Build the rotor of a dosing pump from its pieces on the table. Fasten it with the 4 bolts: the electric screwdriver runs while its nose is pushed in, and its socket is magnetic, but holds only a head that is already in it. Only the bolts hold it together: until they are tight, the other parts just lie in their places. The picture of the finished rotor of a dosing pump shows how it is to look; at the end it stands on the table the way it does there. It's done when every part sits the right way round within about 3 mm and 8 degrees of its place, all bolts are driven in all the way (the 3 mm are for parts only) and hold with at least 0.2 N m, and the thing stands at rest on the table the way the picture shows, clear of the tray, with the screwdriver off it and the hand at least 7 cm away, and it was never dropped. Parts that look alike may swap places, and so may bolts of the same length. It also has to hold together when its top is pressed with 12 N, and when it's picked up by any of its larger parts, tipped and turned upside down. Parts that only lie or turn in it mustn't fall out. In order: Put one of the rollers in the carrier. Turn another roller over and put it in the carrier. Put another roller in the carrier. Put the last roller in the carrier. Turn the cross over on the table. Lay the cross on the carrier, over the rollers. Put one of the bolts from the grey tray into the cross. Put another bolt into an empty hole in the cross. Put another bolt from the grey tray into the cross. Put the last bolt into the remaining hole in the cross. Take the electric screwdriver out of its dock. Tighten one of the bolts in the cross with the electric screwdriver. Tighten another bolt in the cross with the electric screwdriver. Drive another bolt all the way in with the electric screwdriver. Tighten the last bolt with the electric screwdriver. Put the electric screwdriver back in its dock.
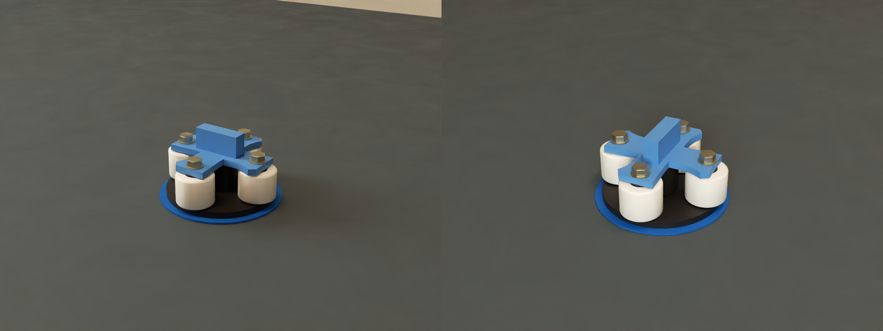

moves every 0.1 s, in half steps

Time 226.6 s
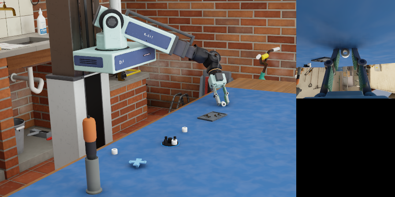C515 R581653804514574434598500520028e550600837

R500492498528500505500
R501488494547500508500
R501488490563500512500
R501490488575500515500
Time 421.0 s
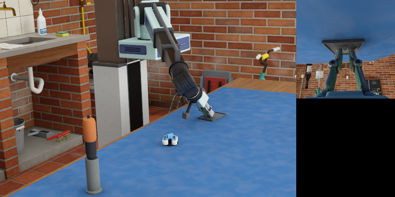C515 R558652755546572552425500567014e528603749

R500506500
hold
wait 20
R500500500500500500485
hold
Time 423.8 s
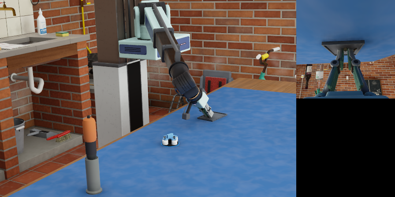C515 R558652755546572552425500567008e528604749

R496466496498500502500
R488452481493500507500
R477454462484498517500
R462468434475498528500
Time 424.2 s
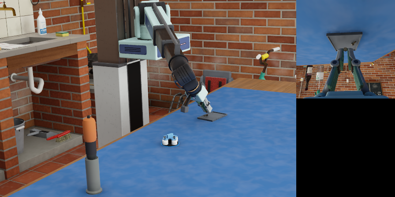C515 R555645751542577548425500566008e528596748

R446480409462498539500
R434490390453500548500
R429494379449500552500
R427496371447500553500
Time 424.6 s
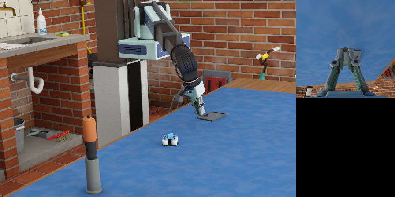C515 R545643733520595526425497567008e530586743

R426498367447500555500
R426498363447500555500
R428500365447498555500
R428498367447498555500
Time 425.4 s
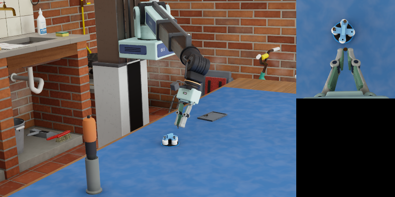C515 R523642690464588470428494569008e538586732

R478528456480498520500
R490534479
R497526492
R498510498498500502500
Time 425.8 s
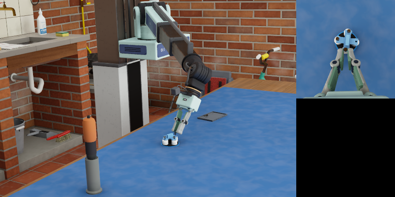C515 R521647686459584464427494569008e540593731

hold
hold
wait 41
R500502502
R498504504
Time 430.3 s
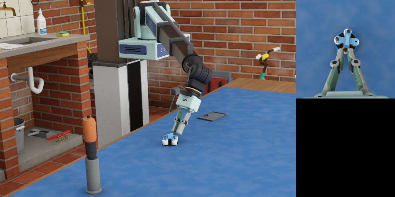C515 R521647686459584464428494569008e540594731

hold
R498504502
R500504500
R500506500
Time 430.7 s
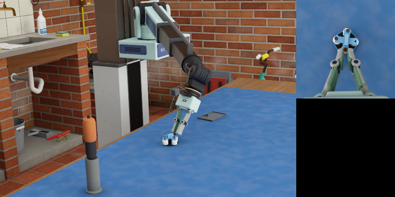C515 R521648687459584464428494569008e540594731

R500506500
R500506500
R500506500
hold
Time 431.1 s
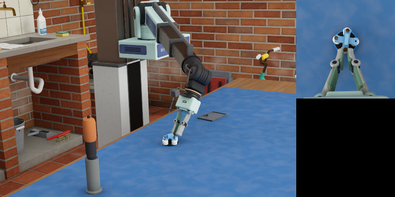C515 R521649687459584464428494569008e540595731

R500504500
R500504498
R500504498
hold
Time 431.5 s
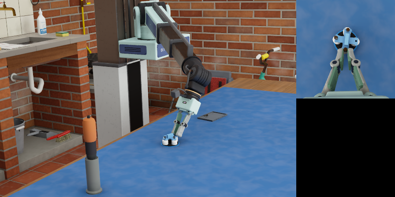C515 R521649687459584464428494569008e540596731

hold
hold
hold
hold
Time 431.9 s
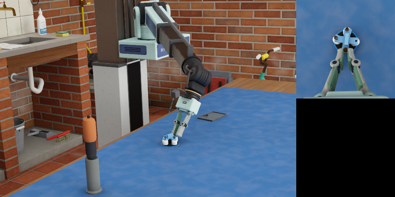C515 R521649686459584464428494569008e540596731

hold
hold
hold
hold
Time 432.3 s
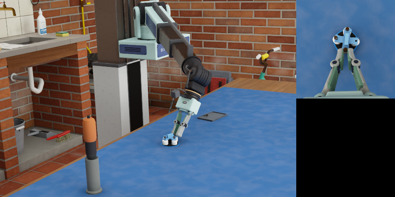C515 R521649686459584464428494569008e540596731

hold
hold
hold
hold
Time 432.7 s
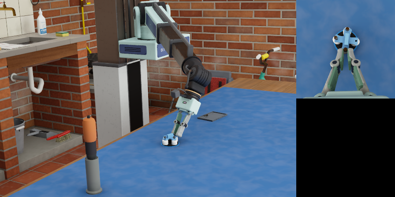C515 R521649686459584464428494569008e540596731

hold
hold
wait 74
R500500500500500500515
R502500502500500500504
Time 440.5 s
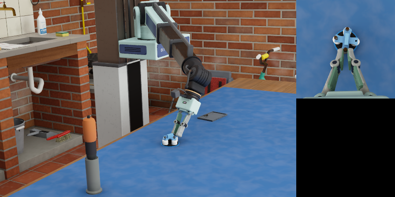C515 R521649686459584464428494569009e540596731

R504494502
R507476509
R513454515498502500500
R516444522496510496500
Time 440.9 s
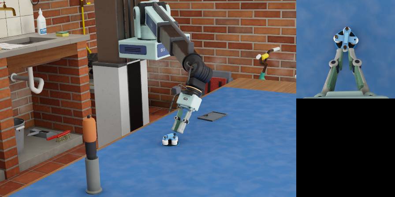C515 R522645688458583464428494569012e540593732

R518448528491524493500
R519466534483542486500
R522484542476558482500
R526496549470568477505
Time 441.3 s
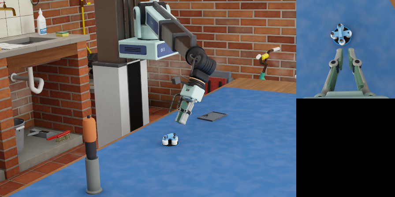C515 R526639694457583466447507585012e544587737

R527500553468574477500
R529502557468576477500
R527504559466576479497
R527504559466576479500
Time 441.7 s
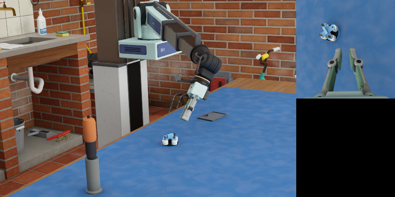C515 R530640704454583469490530595017e549587744

R529504559466576481500
R529502559464576481500
R529502557463574483500
R527500553465568485500
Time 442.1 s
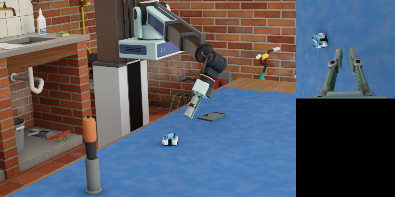C515 R535640714451583472533547582015e555588751

R522500544471558487500
R521500538475550490500
R519500534477546490500
R521500538473550490500
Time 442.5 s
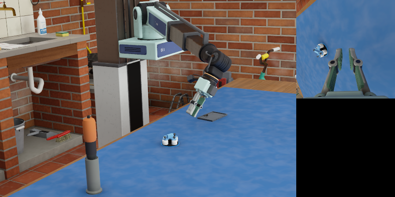C515 R539640720448582475558555560015e559588757

R524500544469558489500
R527500553463566489500
R529500555459570488500
R529500557457572488500
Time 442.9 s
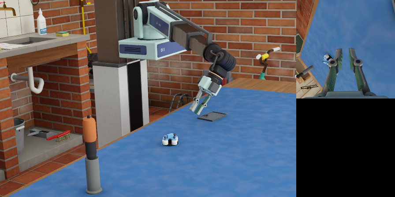C515 R543640729445581477578559521015e563588763

R529502557455572490500
R527504559455572490500
R527504559455568492500
R524504550461560492500
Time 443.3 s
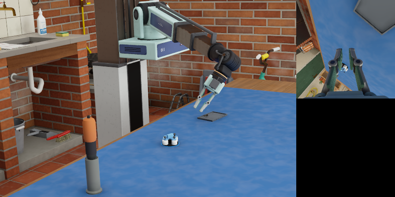C515 R548641738441578480580553473015e569590770

R520502542466550495500
R517502536470544495500
R517502536470542495500
R520502542464548495500
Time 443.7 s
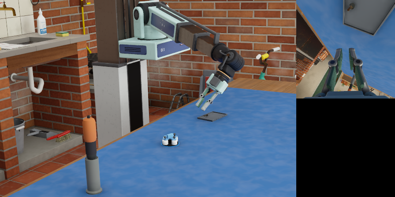C515 R551641745439577481571543444015e573591776

R522502548456556496500
R527500555450562495500
R529500555448564495500
R527502555450562495500
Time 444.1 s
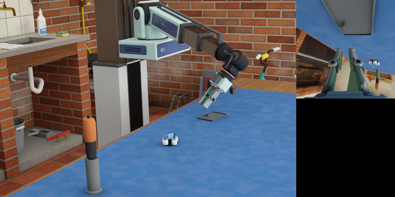C515 R555641754435574482547520414015e578592783

R524504548454556496500
R517514538464544497500
R512520523476530498500
R505518511
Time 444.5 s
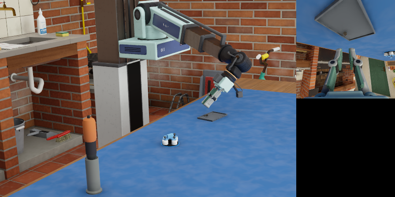C515 R557643760432572484524501403015e581594788

R504512504
hold
hold
R500500500
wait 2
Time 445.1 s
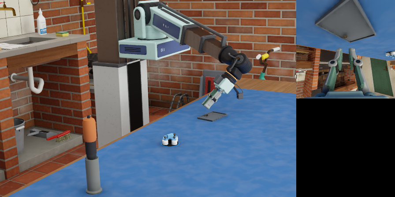C515 R558644760432572484523500403015e582596789

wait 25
R500502500
R500514500
R500530500
R500538500
R500536498
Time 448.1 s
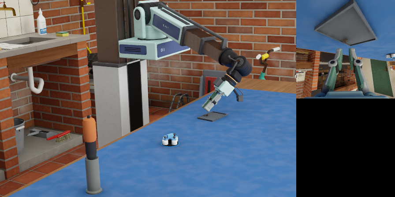C515 R558648760432572484523500403015e582599788

R500524498
R500514500
hold
hold
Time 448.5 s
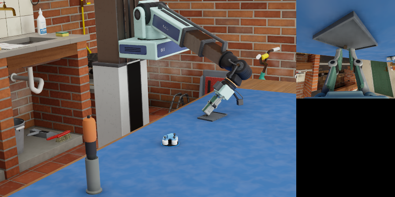C515 R557651760432572484523500403015e582602788

hold
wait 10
R500500498500502500500
R498502498500508500500
R498502496500518500500
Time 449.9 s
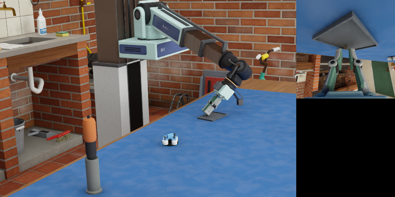C515 R557651760432572486521500402015e582602788

R501502494500530500496
R501502492500538500500
R501502492500540500500
R500504496500530500500
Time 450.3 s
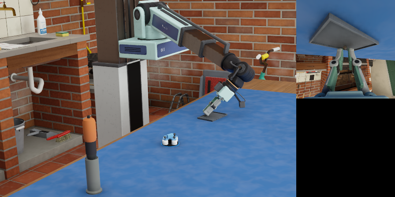C515 R557651759430572500500500400011e583602780

R500506498500518500500
R500506500
hold
hold
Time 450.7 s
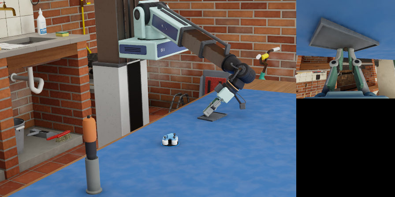C515 R557652759430572503495500400011e584603776

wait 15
R500500500500500500489
hold
hold
hold
R500496500
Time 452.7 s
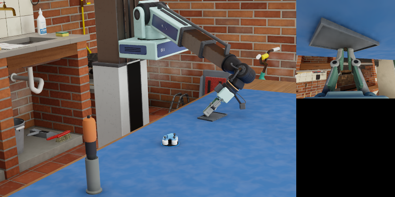C515 R557652759430572503495500400008e584603776

R498478498
R495456491498502496500
R482450474493508487500
R468456455488514477500
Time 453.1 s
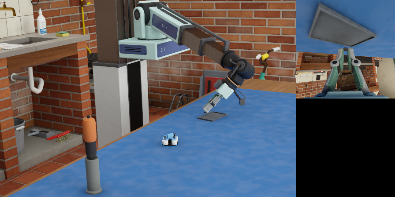C515 R557647757432573504494499400008e582598775

R448474429481522464500
R432486409476528454500
R423494395473532447500
R418498386471534443500
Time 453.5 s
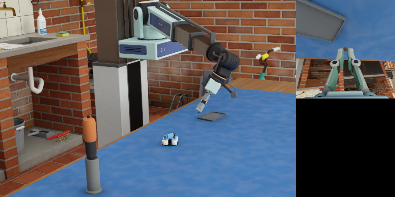C515 R547643743452588503478491403008e564588764

R418496384469536441500
R414494384469536441500
R414494386467536441500
R414496386467536441500
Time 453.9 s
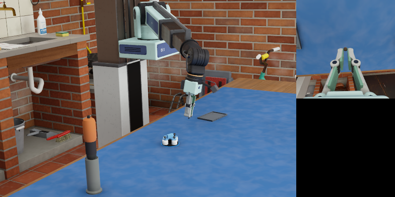C515 R533643724485599494454488412008e536582751

R416494384469536441500
R416492384469536441500
R416492384469534443500
R418494386469534443500
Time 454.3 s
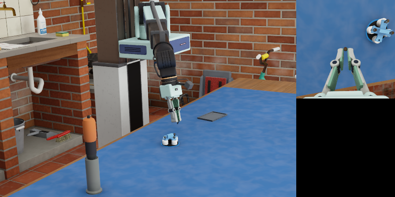C515 R519642704516596478434494425008e509583742

R427500399472530449500
R441508418478526460500
R461524446486518473500
R479536470491510485500
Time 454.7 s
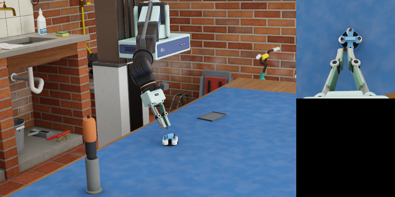C515 R509643689535586462423504437008e491589735

R489532487
R496518496
hold
hold
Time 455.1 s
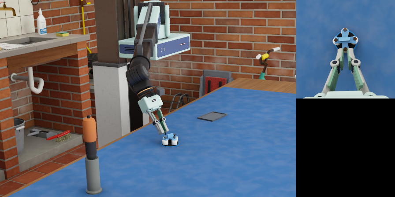C515 R507647687537584460422505438008e489593735

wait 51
R502502500
R502504500
R502506500
R500506498
